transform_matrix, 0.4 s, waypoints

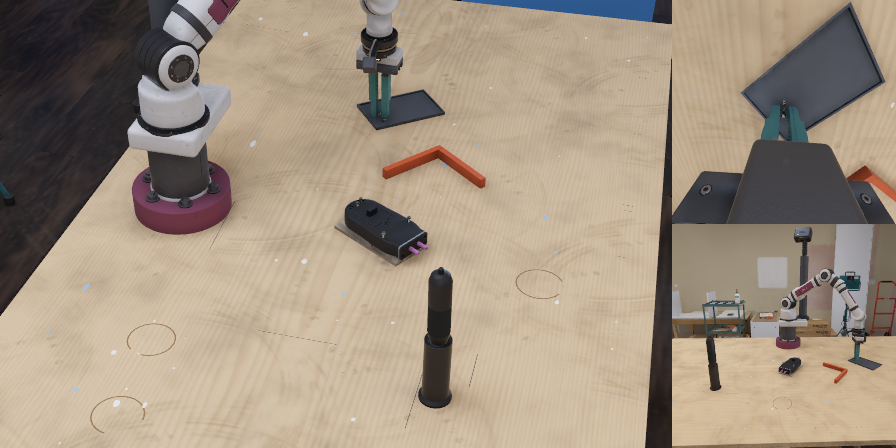R 266 372 16, 1 5 -100, 100 -8 0, 10. Camera 686 -1460 1160, -21 77 -60, 96 26 -1
matrix: 0.083 0.996 0.009 0.266 0.995 -0.084 0.051 0.372 0.052 0.005 -0.999 0.016; gripper: 0.010

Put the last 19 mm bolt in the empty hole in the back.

matrix: 0.083 0.997 -0.004 0.266 0.995 -0.083 0.046 0.371 0.046 -0.008 -0.999 0.017; gripper: 0.000
